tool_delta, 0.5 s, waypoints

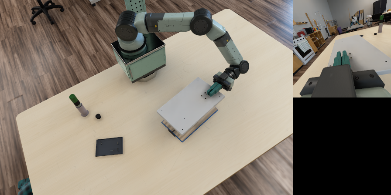R 203 925 616, -76 5 -64, -64 8 76, 6. Camera 1084, -11 83 55, 99 13 0

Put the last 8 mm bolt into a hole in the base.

R494502499500500500494
